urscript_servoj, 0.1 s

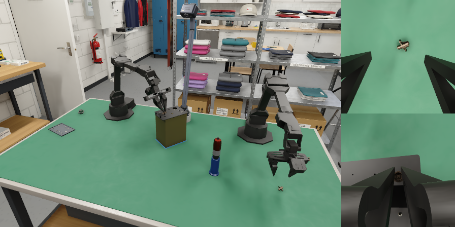R joints 56 13 78 5 62 8, 334 -29 987, 19 43 -88, 75 -64 -16, 7. L joints -11 21 88 0 70 0, 501 557 843, 1 0 -100, -20 98 0, 62. Camera 1341 318 1507, -85 -26 -45, -29 96 0
servoj([0.9821, 0.2214, 1.3535, 0.0942, 1.0821, 0.1334]) # right
rq_move(228) # right
servoj([-0.1953, 0.3697, 1.5403, -0.0013, 1.2191, 0.0078]) # left
rq_move(17) # left

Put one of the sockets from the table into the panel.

servoj([0.9821, 0.2214, 1.3576, 0.0913, 1.0777, 0.1398]) # right
rq_move(246) # right
